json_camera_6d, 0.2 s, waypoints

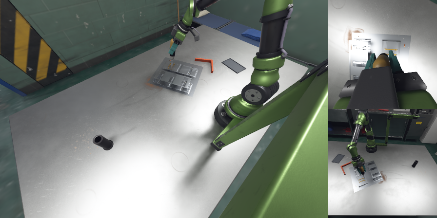R 49 -365 673, -40 42 81, 17 -84 52, 37. Camera 531, 0 -52 -85
{"arm": {"position": [0.049, -0.365, 0.673], "rotation": [-0.900, -0.344, -0.267, 0.168, -0.840, 0.516], "gripper": 0.037}}

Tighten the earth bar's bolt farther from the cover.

{"arm": {"position": [0.048, -0.365, 0.672], "rotation": [-0.899, -0.345, -0.270, 0.168, -0.841, 0.515], "gripper": 0.027}}
